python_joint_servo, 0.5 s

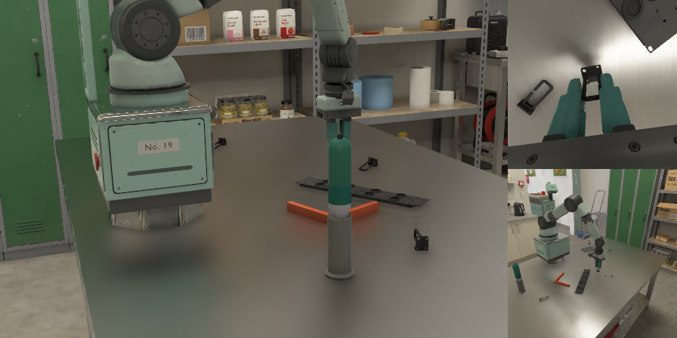R joints -3 54 18 102 -32 29 -46, 467 112 73, 0 0 -100, -100 1 0, 20. Camera -203 -1332 449, 29 92 -26, 95 -31 -3
arm.servo_j([-0.057, 0.951, 0.323, 1.774, -0.566, 0.508, -0.811])
arm.gripper.move(0.020)

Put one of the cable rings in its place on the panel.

arm.servo_j([0.236, 0.896, 0.394, 1.933, -0.743, 0.464, -1.253])
arm.gripper.move(0.000)
